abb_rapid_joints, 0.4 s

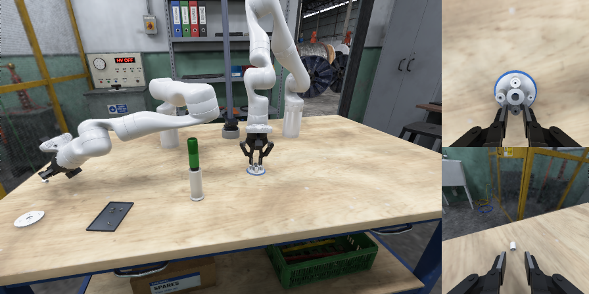R joints 22 89 78 105 -36 39 -65, 356 -712 59, -43 -74 -51, -88 46 8, 30. L joints 63 42 28 109 -31 38 -2, 371 26 36, -1 1 -100, -23 -97 0, 24. Camera 1072 -216 415, -91 13 -40, 16 99 -2
T_ROB_R: MoveAbsJ [22.3,88.8,77.6,105.1,-36.5,38.9,-64.7], vmax, fine, tool0;
T_ROB_R: g_MoveTo 29.7;
T_ROB_L: MoveAbsJ [62.9,42.0,28.0,108.5,-31.0,37.9,-2.2], vmax, fine, tool0;
T_ROB_L: g_MoveTo 24.1;

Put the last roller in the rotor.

T_ROB_R: MoveAbsJ [18.7,80.1,72.2,106.4,-28.6,34.2,-42.5], vmax, fine, tool0;
T_ROB_R: g_MoveTo 29.1;
T_ROB_L: MoveAbsJ [62.3,37.9,30.5,107.6,-27.7,42.6,-2.5], vmax, fine, tool0;
